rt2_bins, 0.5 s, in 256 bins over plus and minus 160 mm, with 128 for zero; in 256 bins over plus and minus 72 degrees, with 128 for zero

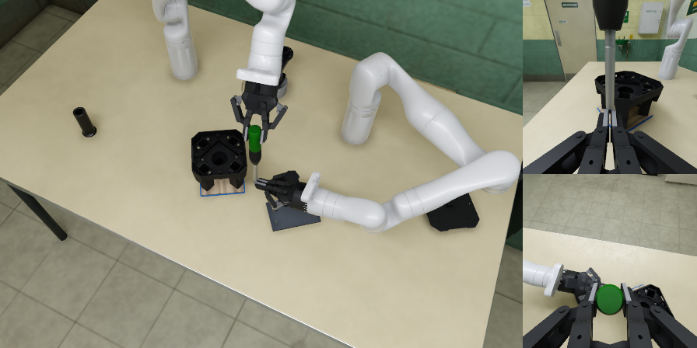R 442 147 1124, 52 11 -85, 19 -98 -1, 31. L 446 172 901, 0 -98 -20, -100 0 0, 2. Camera 1017 433 1987, -47 -22 -85, -43 90 1

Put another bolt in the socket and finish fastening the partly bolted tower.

0 128 128 128 128 128 128 255 128 128 128 128 128 128 205
